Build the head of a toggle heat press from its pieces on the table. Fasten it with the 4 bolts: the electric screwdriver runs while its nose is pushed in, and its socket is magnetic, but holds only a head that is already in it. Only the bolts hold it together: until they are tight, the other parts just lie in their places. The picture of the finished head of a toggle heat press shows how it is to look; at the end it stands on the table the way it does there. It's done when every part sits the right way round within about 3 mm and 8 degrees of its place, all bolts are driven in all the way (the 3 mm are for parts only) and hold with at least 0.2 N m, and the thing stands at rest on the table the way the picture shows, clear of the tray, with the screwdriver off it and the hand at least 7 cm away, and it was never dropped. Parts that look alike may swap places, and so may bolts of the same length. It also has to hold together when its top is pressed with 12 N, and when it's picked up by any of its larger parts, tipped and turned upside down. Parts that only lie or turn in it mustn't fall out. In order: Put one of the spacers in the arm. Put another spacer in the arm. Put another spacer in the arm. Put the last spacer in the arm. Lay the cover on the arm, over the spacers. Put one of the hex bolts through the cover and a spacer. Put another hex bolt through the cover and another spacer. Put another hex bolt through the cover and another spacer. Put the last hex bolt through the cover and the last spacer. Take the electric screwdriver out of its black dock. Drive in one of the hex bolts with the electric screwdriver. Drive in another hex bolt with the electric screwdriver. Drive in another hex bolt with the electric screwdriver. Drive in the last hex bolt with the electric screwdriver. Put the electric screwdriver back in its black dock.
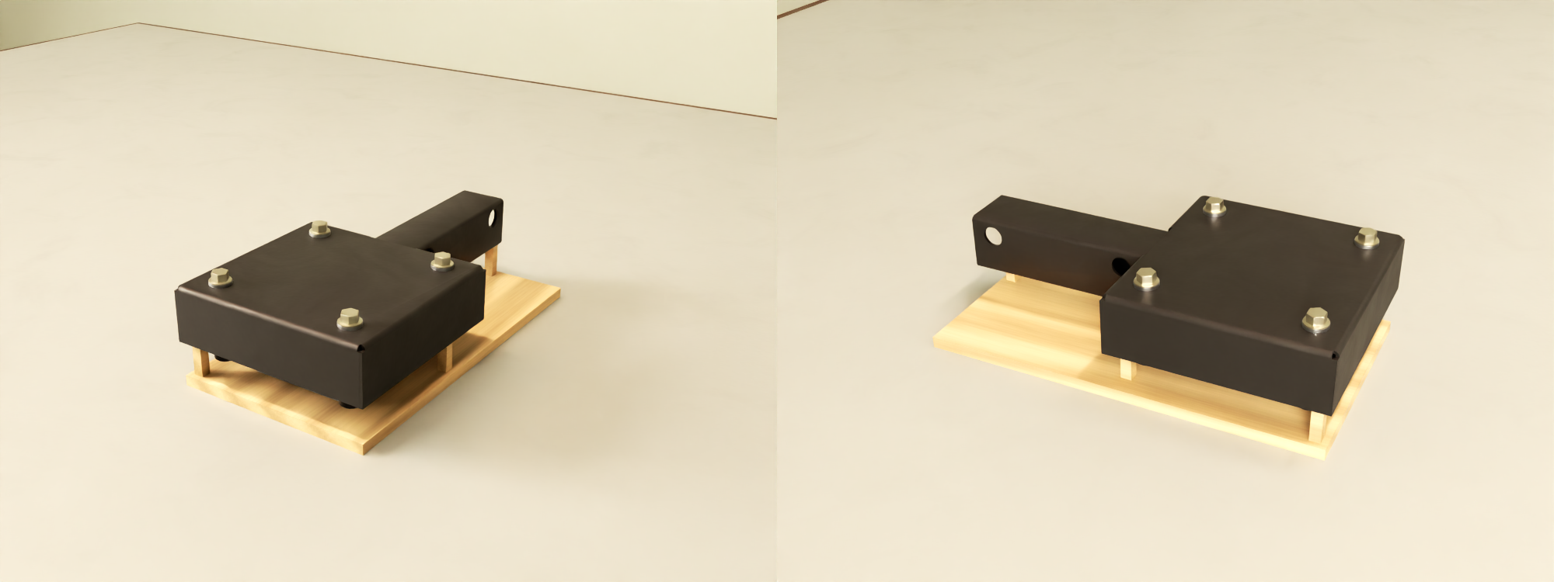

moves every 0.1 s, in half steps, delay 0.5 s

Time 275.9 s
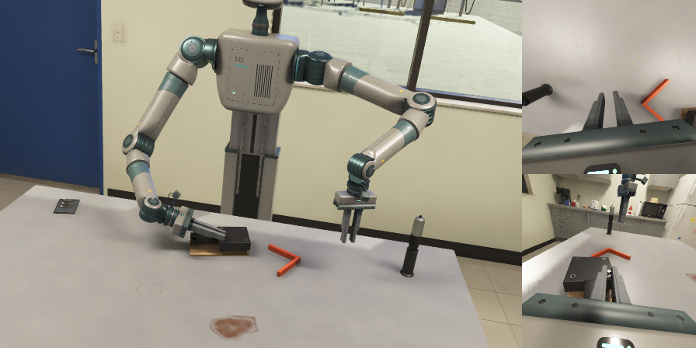C523 R492735665596526495494502400010e400689745 L594719646500600500403500475020e648615702

R498490502
R496480502
R490466505502502502500
R479458512510504503500
R455456521523506506500
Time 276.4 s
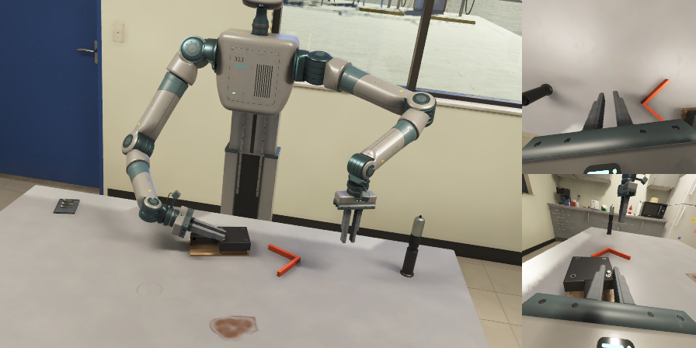C523 R492735665596526495494502400018e400689745 L594719646500600500403500475020e648615702

R432464531537512509500
R407480543551518514500
R392496552560522518500
R382506557564526519500
R378510557566528519500
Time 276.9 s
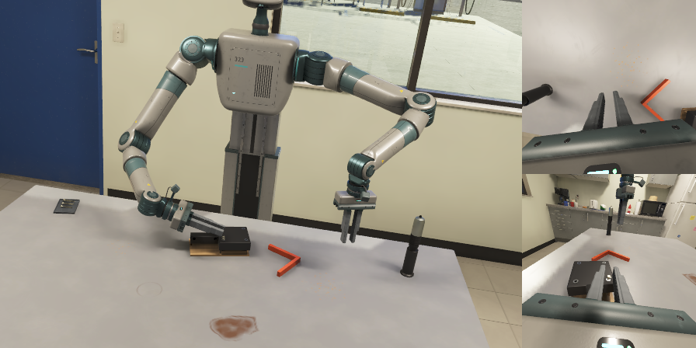C523 R490730665596528494493504400018e396688746 L594719646500600500403500475020e648615702

R376512558566532519500
R376512558564534519500
R378510557562536519500
R378510555562540519500
R378508555560542520500
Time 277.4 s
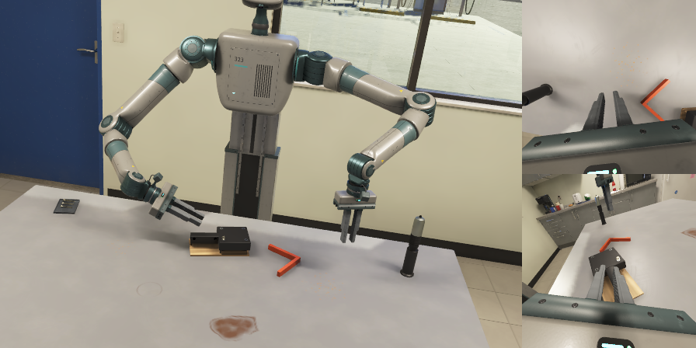C523 R468727675590542494475542413018e376676754 L594719646500600500403500475020e648615702

R378510555558544520500
R378510557556544520500
R378512559556546520500
R376510560554550520500
R376508560552552522500
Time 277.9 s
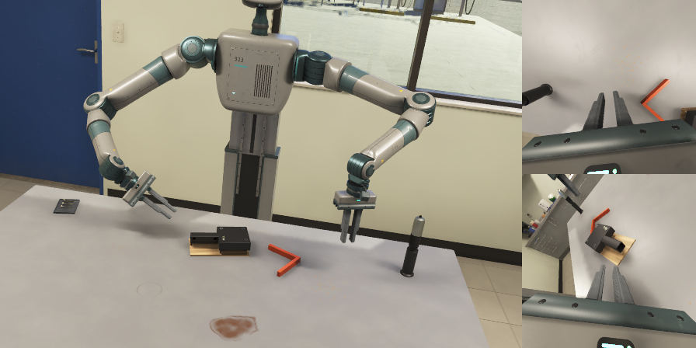C523 R441730687581558494447570452018e359660764 L594719646500600500403500475020e648615702

R374508558548554522500
R376506556546554523500
R376508556544556521500
R378508555542558521500
R378508557540560521500
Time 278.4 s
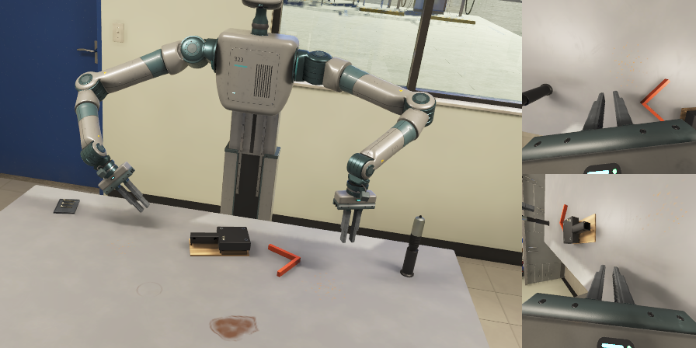C523 R417732698570571495429571500018e348644774 L594718646500600500403500475020e648615702

R376506558538562521500
R376506558536562521500
R378506557534564522500
R376508556530566524500
R376506556528566524500
